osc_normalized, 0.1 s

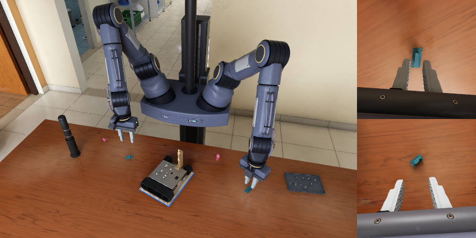R 366 -206 113, 0 -1 -100, 0 -100 1, 40. L 430 359 43, 0 0 -100, 53 85 0, 20. Base. Camera 1143 244 915, -76 -20 -62, -24 97 -1

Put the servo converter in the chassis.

[0.000, 0.000, 0.000, 0.000, 0.000, 0.000, 0.26, 0.001, 0.000, -0.005, 0.000, 0.000, 0.000, 0.63, 0.000, 0.000, 0.000]
